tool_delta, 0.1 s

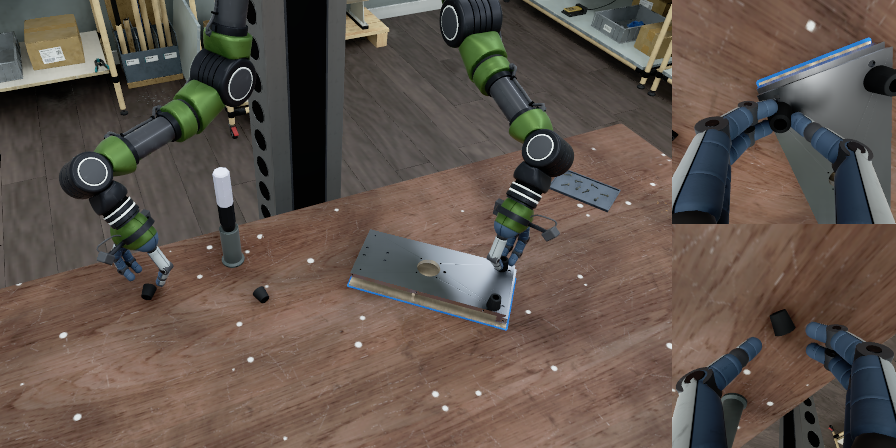R -355 871 790, 0 100 0, -93 0 37, 43, tips 0 -31 146, 12 30 147, -12 29 147. L 349 859 829, 1 100 -3, -70 -1 -71, 13, tips 0 14 145, 12 -15 147, -12 -17 146. Base. Camera 1683, 1 68 73, 100 -2 0

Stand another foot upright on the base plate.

R500500500500500500501t500500500i500500500m500501500 L500500502500500500487t500492497i500508498m500507498 B500500500
